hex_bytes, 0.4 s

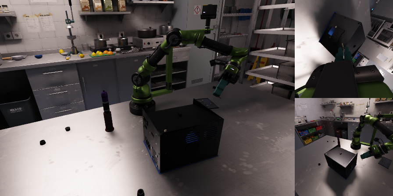R 301 301 681, -56 67 -48, -11 -64 -76, 8. Camera 524, -1 42 91, 100 3 0

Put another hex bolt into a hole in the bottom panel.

750B56AEB7825653E9FEE
